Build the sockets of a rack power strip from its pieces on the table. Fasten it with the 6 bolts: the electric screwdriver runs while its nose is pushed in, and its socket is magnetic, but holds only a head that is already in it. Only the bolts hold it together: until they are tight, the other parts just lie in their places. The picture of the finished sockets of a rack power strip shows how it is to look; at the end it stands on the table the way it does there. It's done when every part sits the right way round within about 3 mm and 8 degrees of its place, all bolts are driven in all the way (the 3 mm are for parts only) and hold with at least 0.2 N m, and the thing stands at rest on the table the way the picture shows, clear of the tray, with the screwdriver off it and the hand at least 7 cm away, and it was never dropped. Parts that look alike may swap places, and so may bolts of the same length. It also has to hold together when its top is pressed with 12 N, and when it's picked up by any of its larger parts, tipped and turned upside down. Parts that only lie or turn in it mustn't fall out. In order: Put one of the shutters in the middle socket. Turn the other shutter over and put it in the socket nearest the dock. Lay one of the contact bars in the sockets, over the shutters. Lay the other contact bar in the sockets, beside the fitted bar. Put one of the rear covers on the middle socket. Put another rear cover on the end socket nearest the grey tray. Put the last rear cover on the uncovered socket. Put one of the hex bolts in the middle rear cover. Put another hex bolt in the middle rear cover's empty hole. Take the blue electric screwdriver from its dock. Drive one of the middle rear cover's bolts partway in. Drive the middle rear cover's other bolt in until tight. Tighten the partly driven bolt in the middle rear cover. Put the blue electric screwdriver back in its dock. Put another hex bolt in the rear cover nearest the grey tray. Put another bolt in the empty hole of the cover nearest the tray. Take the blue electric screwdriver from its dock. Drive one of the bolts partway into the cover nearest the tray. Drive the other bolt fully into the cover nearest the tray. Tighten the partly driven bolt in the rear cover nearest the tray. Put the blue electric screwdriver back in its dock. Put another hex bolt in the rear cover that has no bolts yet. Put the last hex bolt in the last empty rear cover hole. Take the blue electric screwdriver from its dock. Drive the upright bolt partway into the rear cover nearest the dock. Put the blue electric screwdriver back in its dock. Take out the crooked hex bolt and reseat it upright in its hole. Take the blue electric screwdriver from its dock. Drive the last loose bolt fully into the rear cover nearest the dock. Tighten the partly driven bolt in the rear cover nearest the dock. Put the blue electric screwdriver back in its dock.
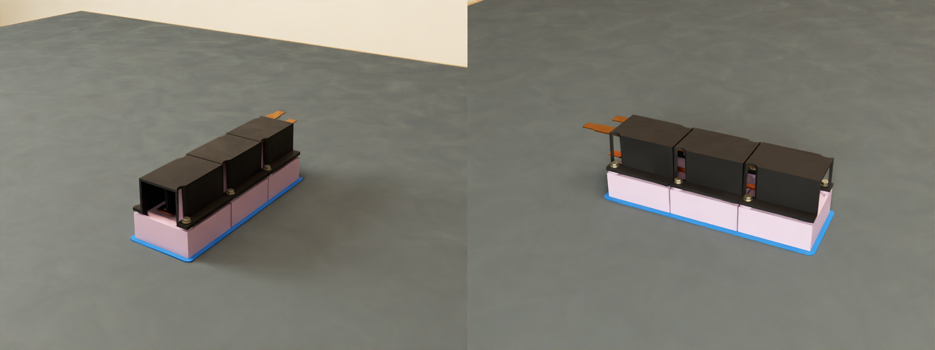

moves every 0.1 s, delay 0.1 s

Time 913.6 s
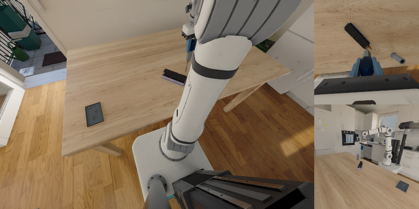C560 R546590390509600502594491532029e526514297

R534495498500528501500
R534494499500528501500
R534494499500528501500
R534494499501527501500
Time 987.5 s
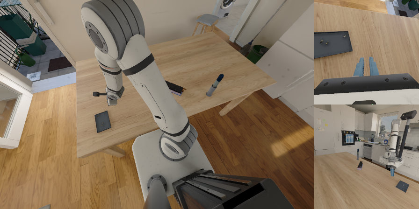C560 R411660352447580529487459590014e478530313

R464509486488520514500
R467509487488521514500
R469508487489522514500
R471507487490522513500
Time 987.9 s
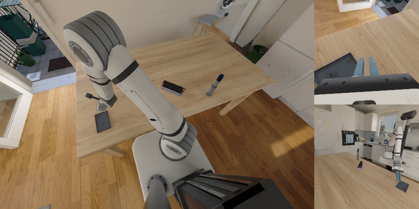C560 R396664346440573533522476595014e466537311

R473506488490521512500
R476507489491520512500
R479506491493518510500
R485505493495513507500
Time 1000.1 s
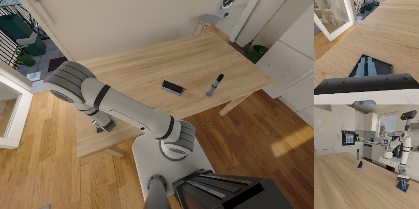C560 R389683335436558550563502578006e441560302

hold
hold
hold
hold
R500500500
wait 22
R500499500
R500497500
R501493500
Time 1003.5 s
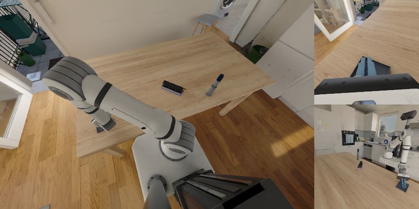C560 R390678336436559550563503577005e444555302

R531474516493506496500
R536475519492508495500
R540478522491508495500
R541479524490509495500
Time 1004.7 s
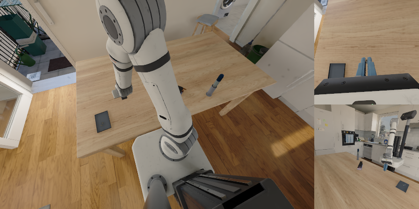C560 R438654364466585540590516541005e490523310

R545495525488515498500
R545496526487515498500
R545498525487516499500
R546499525487515499500
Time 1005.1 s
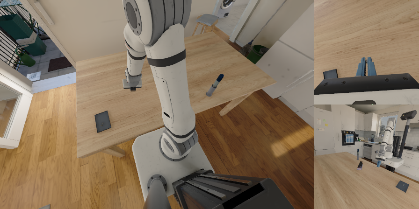C560 R457651375477593530597518518005e500521312

R546502524487515499500
R545504524486514499500
R543506524486513499500
R543507524486512498500
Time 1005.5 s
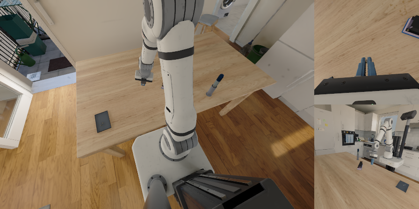C560 R476651385483597515598519493005e507523319

R543508523486511498500
R543509523486510499500
R542510523486509500500
R541511522487509499500
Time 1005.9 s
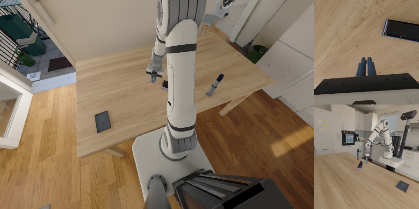C560 R495655395485599497595514473005e514528332

R540513522487508499500
R540515522487508500500
R541517523487507500500
R539518522488506500500
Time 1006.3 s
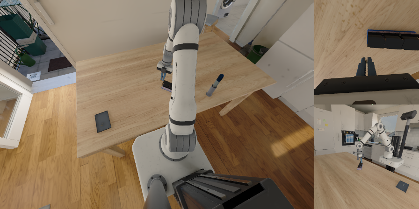C560 R512660404484596479591507459005e522539346

R534520520489505500500
R527521516491504500500
R519521511494503500500
R511518505497502500500
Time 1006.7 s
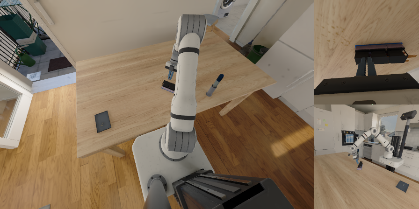C560 R527669413481592465588500452005e530554359

R505514501
R501510499
R499506499
R499503499
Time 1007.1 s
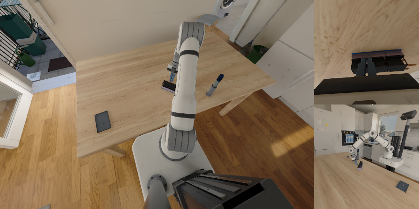C560 R530675414480591463587498450005e533560363

R500501499
hold
hold
R500500500
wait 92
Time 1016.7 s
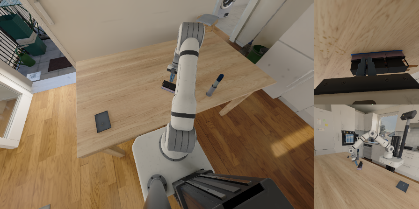C560 R530676414480591463587498450005e533561363

R498501497500500499500
R496502493500499498500
R496502492500499498500
R498501495
R499500498
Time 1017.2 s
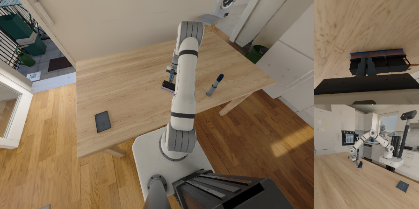C560 R529677412483591463587497451005e531559363

hold
hold
hold
hold
hold
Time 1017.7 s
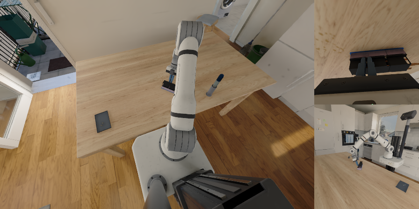C560 R528677411483591463587496451005e531559363

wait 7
R500500500501501501500
R501500500502502503500
hold
hold
hold
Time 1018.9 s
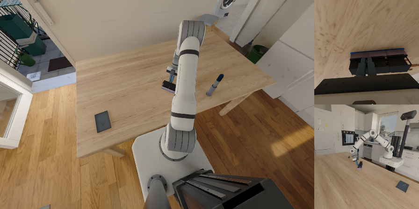C560 R529677411480591465586500449005e532559362

hold
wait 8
R500501500
R500504500
R500504500
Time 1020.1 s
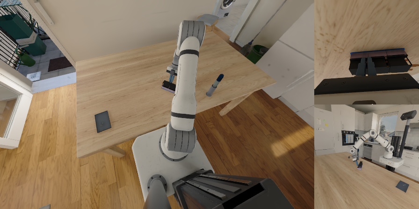C560 R529678411480591464586500449005e532559362

R500502500
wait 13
R500501499
R500503499
R500503500
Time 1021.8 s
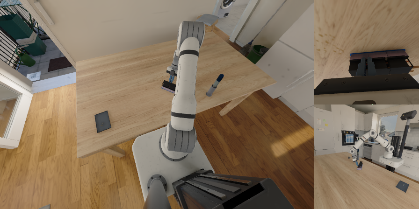C560 R529679411480591464586500450005e532559363

hold
hold
hold
hold
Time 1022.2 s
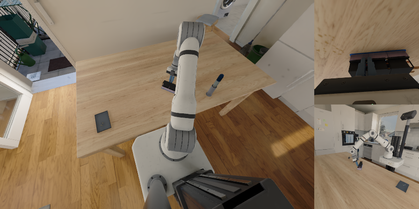C560 R529679411479591464586500449005e532560363

hold
hold
hold
hold
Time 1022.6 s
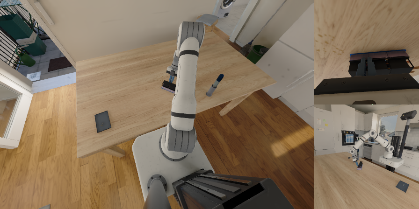C560 R529679411479591464586500449005e532560363

hold
hold
hold
hold
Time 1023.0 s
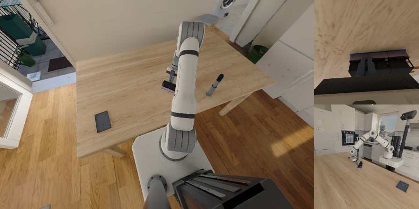C560 R529679411479591464586500449005e532560363

hold
R500501500499500500500
R500501500496500502500
R500501499494500503500
R500501499495500503500
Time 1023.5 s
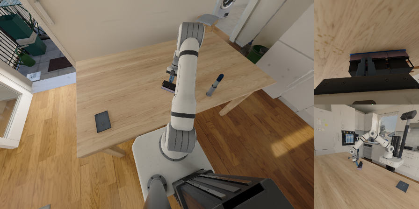C560 R529679411479590462586499449005e533561364

hold
hold
hold
hold
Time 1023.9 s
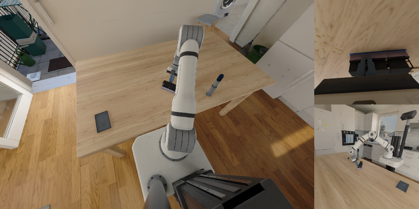C560 R529679411476588458586499449005e533564365

hold
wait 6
R500501499501500499500
R500501499502500498500
R500500499504500496500
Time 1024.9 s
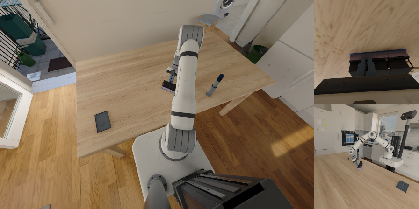C560 R529679411476588459586499449005e533563365

hold
R500501499501500498500
hold
hold
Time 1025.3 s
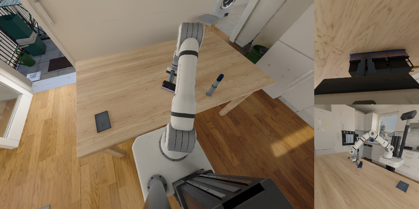C560 R529679411480590462586498449005e532561364

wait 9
R500500500
hold
hold
hold
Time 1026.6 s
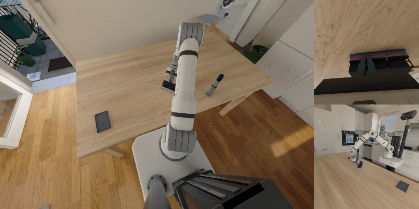C560 R529679411480590462586498449005e532561364

hold
hold
hold
hold
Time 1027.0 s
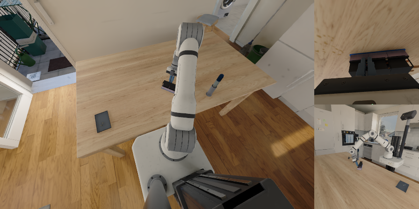C560 R529679411480590462586498449005e532561364

R500500499
hold
hold
hold
